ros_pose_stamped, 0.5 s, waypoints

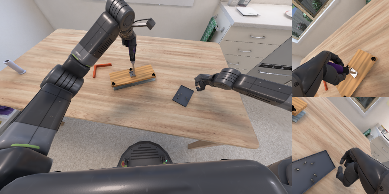R 471 -353 57, 0 1 -100, 99 -12 0, 1, tips 17 36 106, 18 59 108, 7 44 74, -10 40 66, -21 39 60. L 600 36 223, -7 6 -100, -99 10 8, 23, tips 16 -27 124, 23 -63 125, 7 -65 124, -10 -43 57, -22 -42 51. Base. Head -3 53. Camera 110 -7 554, 53 -3 -85, -6 -100 0
right_pose: {position: {x: 0.4713, y: -0.3525, z: 0.0570}, orientation: {x: -0.750, y: -0.662, z: -0.002, w: 0.002}}
right_gripper: {position: 0.0006}
right_thumb: {thumb_x: 0.0171, thumb_y: 0.0356, thumb_z: 0.1060}
right_index: {index_x: 0.0182, index_y: 0.0587, index_z: 0.1078}
right_middle: {middle_x: 0.0065, middle_y: 0.0437, middle_z: 0.0743}
right_ring: {ring_x: -0.0099, ring_y: 0.0402, ring_z: 0.0661}
right_little: {little_x: -0.0211, little_y: 0.0387, little_z: 0.0596}
left_pose: {position: {x: 0.6001, y: 0.0364, z: 0.2232}, orientation: {x: 0.668, y: -0.743, z: -0.045, w: 0.008}}
left_gripper: {position: 0.0227}
left_thumb: {thumb_x: 0.0160, thumb_y: -0.0268, thumb_z: 0.1239}
left_index: {index_x: 0.0231, index_y: -0.0634, index_z: 0.1248}
left_middle: {middle_x: 0.0065, middle_y: -0.0655, middle_z: 0.1241}
left_ring: {ring_x: -0.0103, ring_y: -0.0426, ring_z: 0.0568}
left_little: {little_x: -0.0218, little_y: -0.0417, little_z: 0.0507}
base: {forward: 0.0000, left: 0.0000, turn_left: 0.000}
head: {pan: -0.059, tilt: 0.922}

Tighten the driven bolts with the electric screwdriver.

right_pose: {position: {x: 0.4712, y: -0.3525, z: 0.0568}, orientation: {x: -0.750, y: -0.662, z: -0.001, w: 0.002}}
right_gripper: {position: 0.0008}
right_thumb: {thumb_x: 0.0172, thumb_y: 0.0354, thumb_z: 0.1061}
right_index: {index_x: 0.0182, index_y: 0.0586, index_z: 0.1078}
right_middle: {middle_x: 0.0065, middle_y: 0.0437, middle_z: 0.0744}
right_ring: {ring_x: -0.0099, ring_y: 0.0402, ring_z: 0.0658}
right_little: {little_x: -0.0210, little_y: 0.0386, little_z: 0.0596}
left_pose: {position: {x: 0.5999, y: 0.0364, z: 0.2241}, orientation: {x: 0.668, y: -0.743, z: -0.045, w: 0.009}}
left_gripper: {position: 0.0079}
left_thumb: {thumb_x: 0.0166, thumb_y: -0.0496, thumb_z: 0.1167}
left_index: {index_x: 0.0221, index_y: -0.0538, index_z: 0.1212}
left_middle: {middle_x: 0.0062, middle_y: -0.0564, middle_z: 0.1207}
left_ring: {ring_x: -0.0102, ring_y: -0.0425, ring_z: 0.0563}
left_little: {little_x: -0.0213, little_y: -0.0413, little_z: 0.0509}
base: {forward: -0.0001, left: -0.0001, turn_left: 0.000}
